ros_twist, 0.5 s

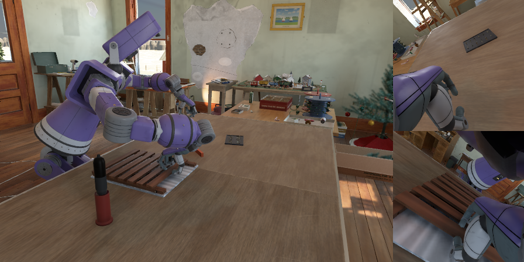R 364 -341 775, -13 5 -99, -86 49 13, 11, tips 17 28 107, 18 64 108, 7 45 63, -10 44 55. L 464 255 842, -12 -3 -99, -99 3 12, 15, tips 17 -26 107, 17 -68 108, 6 -44 74, -10 -40 66. Base. Camera 369 -1301 1237, 9 95 -29, 100 -9 2

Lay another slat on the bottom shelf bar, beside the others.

right_twist: {linear: {x: 0.000, y: 0.001, z: 0.000}, angular: {x: 0.00, y: 0.00, z: 0.00}}
right_gripper: {position: 0.011}
right_thumb: {thumb_x: 0.001, thumb_y: -0.009, thumb_z: 0.001}
right_index: {index_x: -0.003, index_y: 0.014, index_z: 0.007}
right_middle: {middle_x: 0.000, middle_y: 0.000, middle_z: 0.000}
right_ring: {ring_x: 0.000, ring_y: 0.001, ring_z: -0.001}
left_twist: {linear: {x: 0.000, y: 0.000, z: 0.000}, angular: {x: 0.00, y: 0.00, z: 0.00}}
left_gripper: {position: 0.015}
left_thumb: {thumb_x: 0.000, thumb_y: 0.000, thumb_z: 0.000}
left_index: {index_x: 0.000, index_y: 0.000, index_z: 0.000}
left_middle: {middle_x: 0.000, middle_y: 0.000, middle_z: 0.000}
left_ring: {ring_x: 0.000, ring_y: 0.000, ring_z: 0.000}
cmd_vel: {linear: {x: 0.000, y: 0.000}, angular: {z: 0.000}}
